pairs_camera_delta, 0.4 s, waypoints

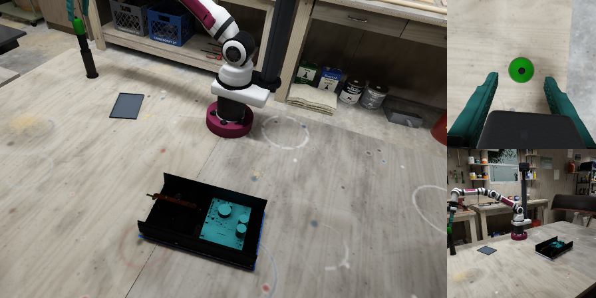R -514 -476 987, -36 55 75, 40 -64 66, 56. Camera 1432, 8 -69 -72

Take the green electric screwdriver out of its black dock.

position x=-25 y=+40 z=+52
